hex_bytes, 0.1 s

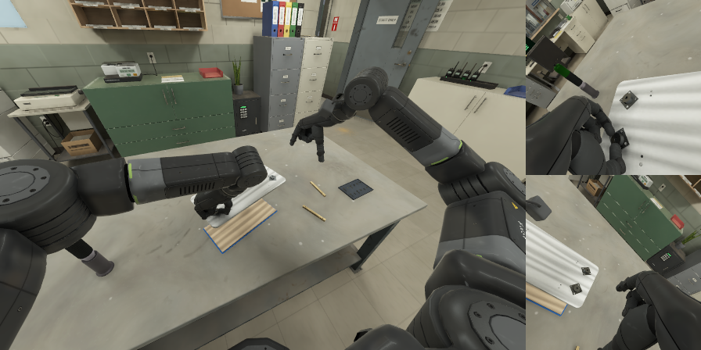R 140 284 472, 0 100 0, -63 -1 77, 71, tips 15 -12 123, 15 105 124, 6 43 74, -10 40 66, -21 39 60. L -131 422 329, 0 100 0, 99 0 -12, 5, tips 18 -32 107, 18 -60 108, 7 -45 63, -10 -43 56, -22 -42 51. Base. Head -24 36. Camera 1375, 1 64 77, 100 -2 0

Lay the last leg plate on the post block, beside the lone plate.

800800800800800800417800800800800800800800800800800800800800800800800800800800800800FFF7FE80E8028017E9810800800800800800800800800800800800800800800
